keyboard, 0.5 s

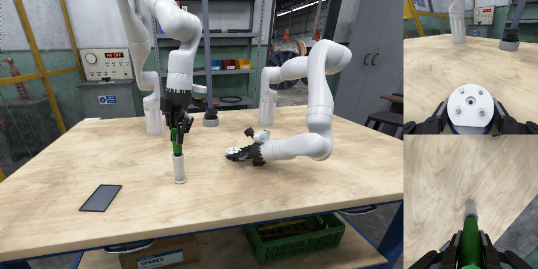R -86 242 546, -12 99 -9, 63 1 -78, 29. L 134 398 696, -64 42 65, 71 0 70, 65. Camera 415, -1 40 92, 100 2 0

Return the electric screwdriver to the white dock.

R> f1 s1 z21 L> z17
